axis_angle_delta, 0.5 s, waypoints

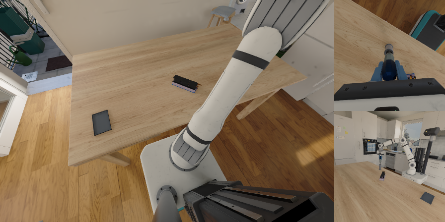R 343 -473 971, -1 0 -100, -56 83 1, 29. Base. Camera -13 126 1396, 48 -18 -86, -35 -94 0

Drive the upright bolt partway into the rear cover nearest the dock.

position: 0.1 0.0 7.0; rotation: -0.96 -0.26 -0.01 0.1; gripper: 0.0
